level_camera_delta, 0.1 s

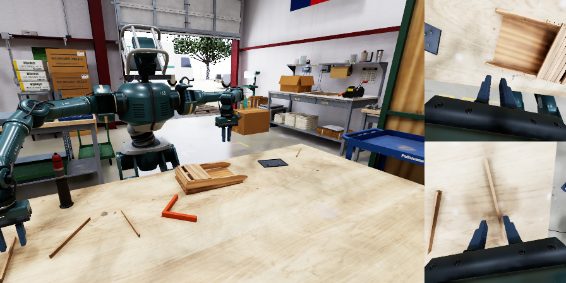R -578 483 532, 0 100 0, -86 0 -52, 34. L 75 340 1117, -1 100 0, -91 -1 -41, 18. Base. Camera 512, 0 30 95, 100 -1 0

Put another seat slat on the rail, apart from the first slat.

R498505499500500500500 B500500500
